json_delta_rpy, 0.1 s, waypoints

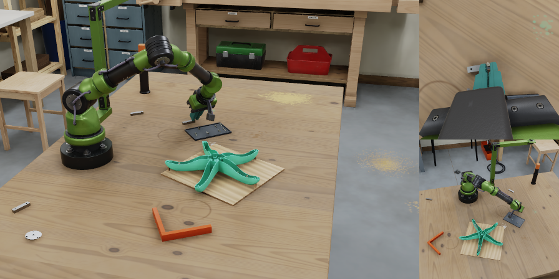R 270 356 33, -43 43 -79, 71 71 0, 6. Camera 788 -1380 809, -23 87 -44, 97 25 -1

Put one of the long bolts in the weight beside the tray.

{"arm": {"position": {"x": 0.0, "y": 0.0, "z": -8.0}, "rotation": {"roll": 0.0, "pitch": -0.1, "yaw": 0.0}, "grip": 0.00}}
